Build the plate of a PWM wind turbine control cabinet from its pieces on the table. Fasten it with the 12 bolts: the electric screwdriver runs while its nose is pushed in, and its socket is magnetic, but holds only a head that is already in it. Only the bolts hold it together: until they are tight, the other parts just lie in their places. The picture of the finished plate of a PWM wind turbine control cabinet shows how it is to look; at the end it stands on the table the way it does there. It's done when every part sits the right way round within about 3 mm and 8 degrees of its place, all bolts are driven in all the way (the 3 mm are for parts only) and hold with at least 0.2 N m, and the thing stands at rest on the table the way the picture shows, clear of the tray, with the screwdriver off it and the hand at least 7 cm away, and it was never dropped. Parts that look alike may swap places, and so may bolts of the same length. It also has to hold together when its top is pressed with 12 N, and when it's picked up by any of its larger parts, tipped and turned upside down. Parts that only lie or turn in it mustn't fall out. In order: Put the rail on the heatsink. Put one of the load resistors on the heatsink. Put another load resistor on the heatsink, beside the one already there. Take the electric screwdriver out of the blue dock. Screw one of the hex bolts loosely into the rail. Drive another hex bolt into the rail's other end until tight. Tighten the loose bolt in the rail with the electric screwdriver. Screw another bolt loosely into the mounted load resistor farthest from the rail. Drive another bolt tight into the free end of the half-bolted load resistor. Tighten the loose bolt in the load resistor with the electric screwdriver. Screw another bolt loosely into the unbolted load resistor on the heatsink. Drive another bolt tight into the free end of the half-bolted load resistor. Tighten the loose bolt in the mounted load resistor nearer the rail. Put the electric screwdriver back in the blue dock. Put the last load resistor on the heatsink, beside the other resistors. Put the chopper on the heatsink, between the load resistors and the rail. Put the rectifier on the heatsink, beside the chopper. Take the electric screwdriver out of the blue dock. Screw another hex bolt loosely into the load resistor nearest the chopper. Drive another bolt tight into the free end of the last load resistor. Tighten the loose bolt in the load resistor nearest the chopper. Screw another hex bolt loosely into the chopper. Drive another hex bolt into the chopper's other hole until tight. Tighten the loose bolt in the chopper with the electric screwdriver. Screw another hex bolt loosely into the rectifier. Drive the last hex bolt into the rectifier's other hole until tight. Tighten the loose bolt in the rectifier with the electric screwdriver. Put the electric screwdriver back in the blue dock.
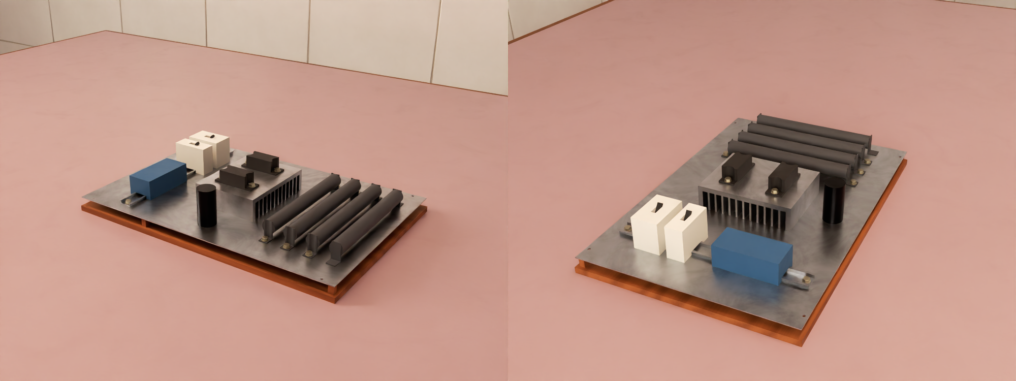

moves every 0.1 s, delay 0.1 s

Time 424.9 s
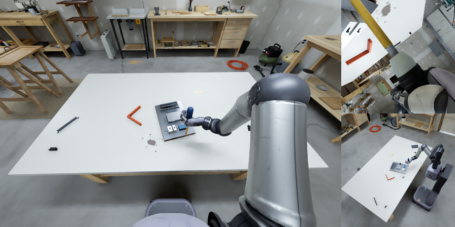C550 R522623351461507592410518460000t514555598i518560604m504532602r490544601e551543294 E500550

B526436500
Rr500498500 B526436500
B526436500
B525438500
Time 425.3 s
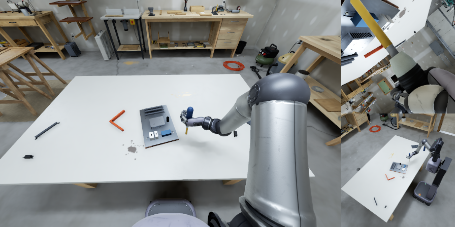C550 R521623351461507592410518460000t514555598i518560604m504532602r490544601e551543294 E500550

Rr500503501 B524441500
Rr500504501 B522445500
B521449500
Ri499493499r500499499 B518455500
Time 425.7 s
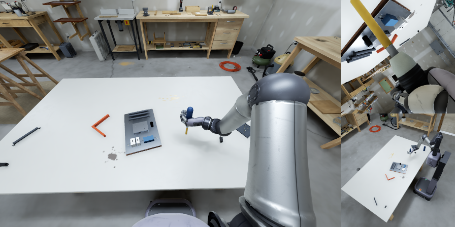C550 R521623351461507592410518460000t514555598i518560604m504532602r490546602e551543294 E500550

Rr501496499 B515462500
B512469500
B510476500
Rr499502501 B507485500
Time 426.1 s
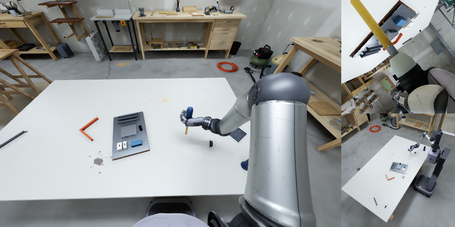C550 R521623351461506592410518460000t514555598i518560605m504532602r490543601e552543294 E500550

Rr499504501 B503493500
hold
Rr500501500
Rt501513492r500497499
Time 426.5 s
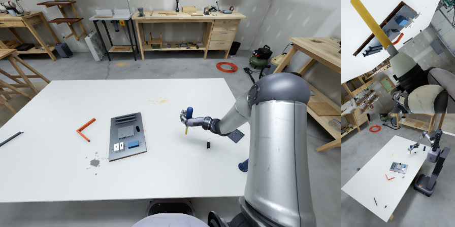C550 R521623351461507592410518460000t514555598i518560605m504532602r489547602e554543295 E500550

hold
hold
Rr500501500
Rr500503501
hold
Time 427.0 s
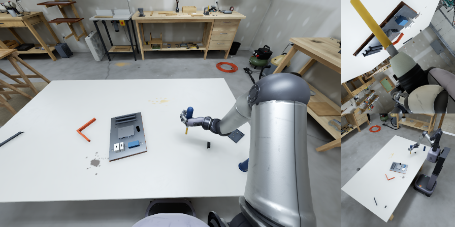C550 R521623351461506592410518460000t514555598i518560605m504532602r489544601e554543295 E500550

Rr500499500
hold
hold
Rr500501500
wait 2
Rr500499499
R500499499r501498499
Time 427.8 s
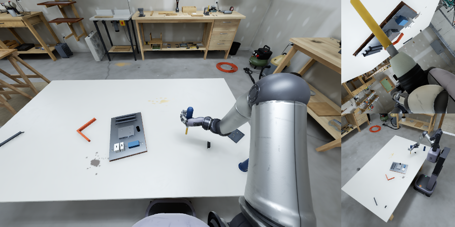C550 R521623351461506592410518460000t514555598i518560605m504532602r489546601e554543295 E500550

R503500500499501499500r501497499
R511501501498502498500r500498500
R522503502496503496500r500499500
R535505504494504495500r500501501
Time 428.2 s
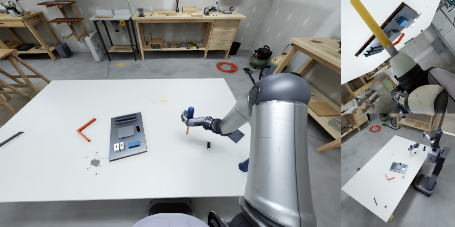C550 R524623352462508592410519461000t514555598i518560605m504532602r490543601e555543295 E500550

R546507505492505493500r500503501
R554508506491507492500
R558509506491508491500r500501500
R560509506491508491500r500498499
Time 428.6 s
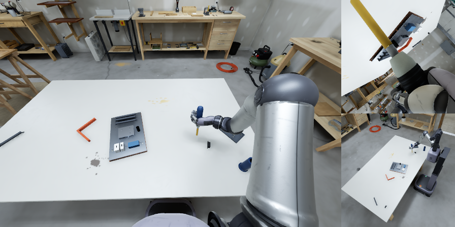C550 R538626353468518593409522465000t514555598i518560605m504532602r490546602e557543294 E500550

R560510506490508490500
R560511506490508490500r500498499
R559511507490508490500
R559510507490508491500r500501500
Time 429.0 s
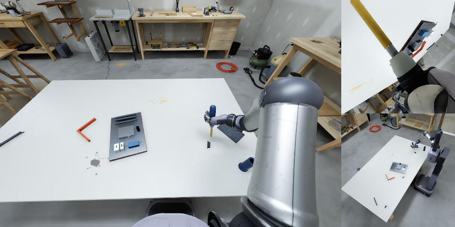C550 R558630356478530593409528470000t514555598i518560605m504532602r490544600e560545294 E500550

R558510506490508491500
R556509505491508491500
R550508504491507491500r500499500
R541506504493506493500
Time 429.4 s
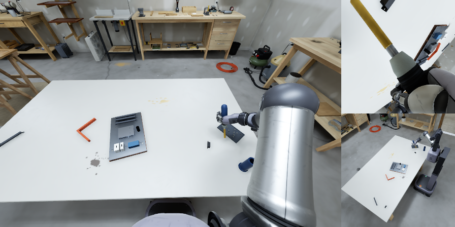C550 R577634358490541590410534474000t514555598i518560605m504532602r490545601e563549295 E500550

R530505502495505495500
R518503501497503497500
R509501500498502498500r500501500
hold
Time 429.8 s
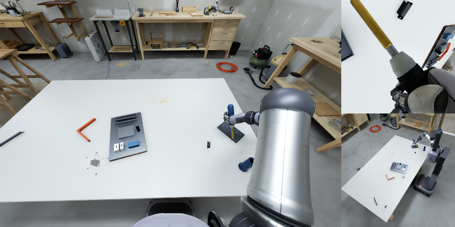C550 R587637359496547588410537476000t514555598i518560605m504532602r490544601e566553296 E500550

R501499499
Rr500499500
hold
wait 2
Rr500501501
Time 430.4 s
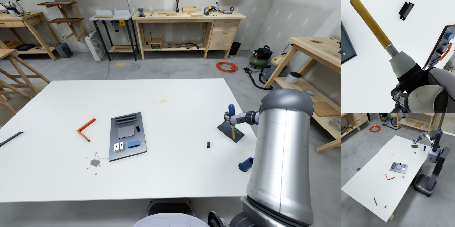C550 R588637359497547588410538477000t514555598i518560605m504532602r490545601e566553296 E500550

hold
Rr500502501
hold
hold
Rr500499499
Rt501513492
hold
Rr500499500
hold
hold
Rr500501500
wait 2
Rr500499500
Rr500498499
hold
Rr500501500
Rr500501501
hold
Rr500499500
hold
Rr500501500
hold
R499498499500500500500r500501500
R499499502502500502500r500499499
R501499506505500504500r500498499
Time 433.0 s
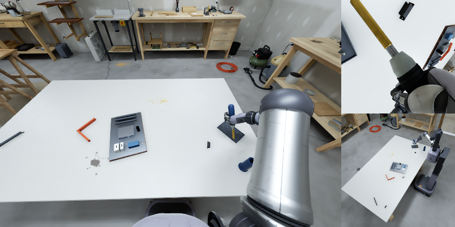C550 R588637359497547588410538477000t514555598i517560605m504532602r490545601e566553296 E500550

R503500512509500507500
R506500517513500509500
R507500522516500511500
R508500524518501512500
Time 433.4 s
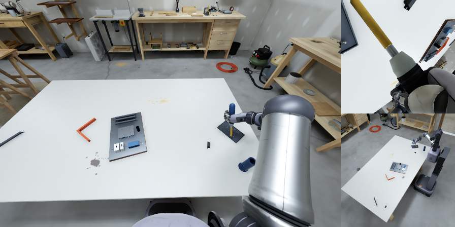C550 R589637363493537593408533480000t514555598i517560605m504532602r490544600e570558296 E500550

R508499525518501513500
R508499524518501513500
R507499520516501511500
R506499515513501509500
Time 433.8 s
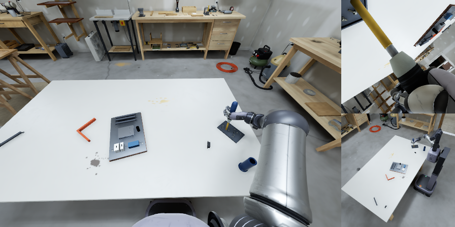C550 R591637372490518598404523486000t514555598i517560605m504532602r490544600e577570295 E500550

R503498509509501506500
R501498504
hold
hold
